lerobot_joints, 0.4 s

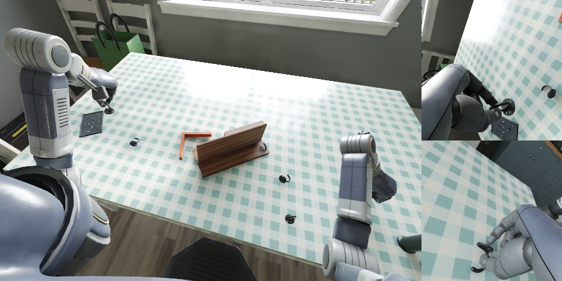R joints 30 31 -25 77 -34 -108 87, 459 -446 31, -4 -13 -99, -27 -95 14, 8, tips 15 30 125, 16 63 125, 6 44 74, -10 40 66, -21 40 59. L joints 65 57 -34 107 38 -112 -26, 428 453 254, -6 41 -91, -97 19 15, 0, tips 15 -40 124, 16 -54 126, 7 -43 71, -10 -41 63, -21 -39 57. Torso joints 531. Base. Head 15 53. Camera 104 21 623, 58 16 -80, 26 -97 0
{"right_j1.pos": 29.9, "right_j2.pos": 31.0, "right_j3.pos": -24.7, "right_j4.pos": 76.7, "right_j5.pos": -34.1, "right_j6.pos": -108.2, "right_j7.pos": 86.9, "right_grip.pos": 8, "right_thumb_x.pos": 14.9, "right_thumb_y.pos": 30.5, "right_thumb_z.pos": 124.7, "right_index_x.pos": 15.6, "right_index_y.pos": 63.4, "right_index_z.pos": 125.5, "right_middle_x.pos": 6.4, "right_middle_y.pos": 43.7, "right_middle_z.pos": 74.2, "right_ring_x.pos": -9.7, "right_ring_y.pos": 40.4, "right_ring_z.pos": 65.8, "right_little_x.pos": -21.2, "right_little_y.pos": 39.5, "right_little_z.pos": 59.3, "left_j1.pos": 64.6, "left_j2.pos": 56.7, "left_j3.pos": -33.6, "left_j4.pos": 107.0, "left_j5.pos": 38.5, "left_j6.pos": -112.4, "left_j7.pos": -25.9, "left_grip.pos": 0, "left_thumb_x.pos": 15.0, "left_thumb_y.pos": -40.3, "left_thumb_z.pos": 124.2, "left_index_x.pos": 16.2, "left_index_y.pos": -54.4, "left_index_z.pos": 125.8, "left_middle_x.pos": 6.6, "left_middle_y.pos": -43.4, "left_middle_z.pos": 71.5, "left_ring_x.pos": -9.7, "left_ring_y.pos": -40.6, "left_ring_z.pos": 63.5, "left_little_x.pos": -21.3, "left_little_y.pos": -39.4, "left_little_z.pos": 57.4, "t1.pos": 530.6, "forward.pos": 0.0, "left.pos": 0.0, "turn_left.pos": 0.0, "pan.pos": 15.1, "tilt.pos": 53.1}

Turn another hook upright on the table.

{"right_j1.pos": 30.0, "right_j2.pos": 30.9, "right_j3.pos": -24.7, "right_j4.pos": 77.0, "right_j5.pos": -34.2, "right_j6.pos": -108.3, "right_j7.pos": 86.7, "right_grip.pos": 8, "right_thumb_x.pos": 15.1, "right_thumb_y.pos": 30.4, "right_thumb_z.pos": 124.6, "right_index_x.pos": 15.5, "right_index_y.pos": 63.7, "right_index_z.pos": 125.5, "right_middle_x.pos": 6.3, "right_middle_y.pos": 43.6, "right_middle_z.pos": 73.4, "right_ring_x.pos": -9.7, "right_ring_y.pos": 40.4, "right_ring_z.pos": 65.8, "right_little_x.pos": -21.0, "right_little_y.pos": 39.5, "right_little_z.pos": 59.4, "left_j1.pos": 47.2, "left_j2.pos": 65.1, "left_j3.pos": -41.2, "left_j4.pos": 111.3, "left_j5.pos": 47.0, "left_j6.pos": -112.5, "left_j7.pos": -9.4, "left_grip.pos": 0, "left_thumb_x.pos": 15.5, "left_thumb_y.pos": -42.3, "left_thumb_z.pos": 123.8, "left_index_x.pos": 16.8, "left_index_y.pos": -52.9, "left_index_z.pos": 125.6, "left_middle_x.pos": 6.6, "left_middle_y.pos": -43.4, "left_middle_z.pos": 71.4, "left_ring_x.pos": -9.7, "left_ring_y.pos": -40.7, "left_ring_z.pos": 63.3, "left_little_x.pos": -21.1, "left_little_y.pos": -39.4, "left_little_z.pos": 57.3, "t1.pos": 529.3, "forward.pos": -0.2, "left.pos": -0.2, "turn_left.pos": 0.0, "pan.pos": 15.0, "tilt.pos": 53.1}
